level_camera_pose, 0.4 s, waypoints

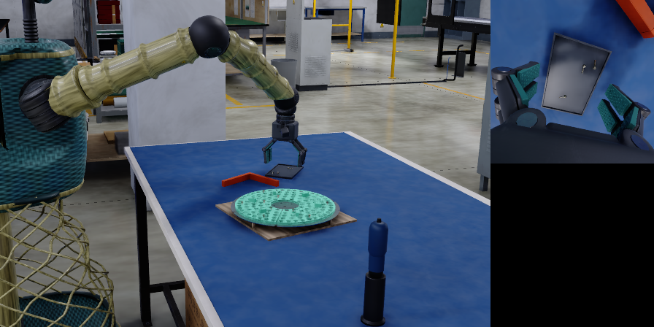R 137 611 2148, 0 100 0, -93 0 36, 107. Base. Camera 646, 0 27 96, 100 0 0
R534653787500600500407500536107 B500500500

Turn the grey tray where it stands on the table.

R535658788500600499406500535110
